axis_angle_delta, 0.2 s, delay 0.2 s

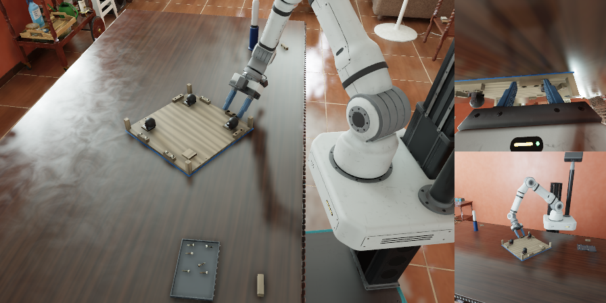R 362 -360 27, 53 49 -70, -68 74 0, 56. Base. Camera 486 645 776, -7 -73 -68, -99 10 0

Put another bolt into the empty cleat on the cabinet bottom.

position: -0.2 -0.1 2.8; rotation: 0.05 0.00 1.00 0.5
base: 0.0 0.0 0.0
